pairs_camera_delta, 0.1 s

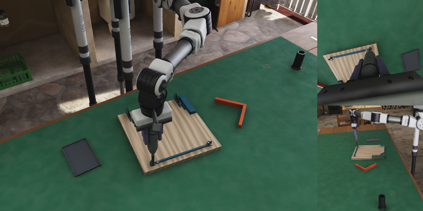R -19 103 985, 0 74 67, -92 26 -29, 35. Base. Camera 896, 0 -74 -67

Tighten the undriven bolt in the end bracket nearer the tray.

position x=+0 y=-2 z=+2 rotation rx=-0.2 ry=+0.1 rz=-0.1 grip=-35 | base forward=+0 left=+0 turn_left=+0.0
